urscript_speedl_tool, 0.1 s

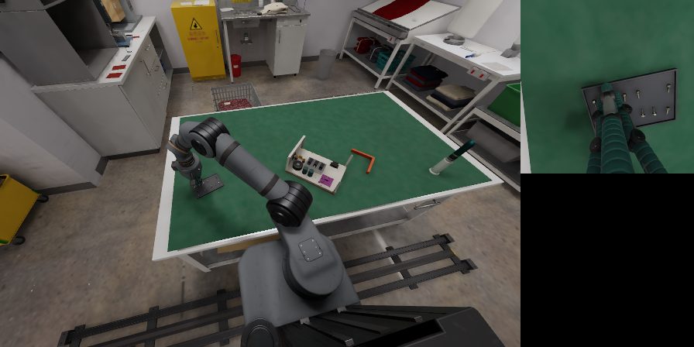R -324 755 503, -7 99 10, 44 -6 90, 8. Base. Camera 772, 0 80 60, 100 0 0

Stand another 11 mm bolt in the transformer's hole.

speedl(in_tool([-0.001, 0.000, -0.005, 0.00, 0.00, 0.00]), a=5)
rq_move(244)
set_base([0.000, 0.000, 0.00])
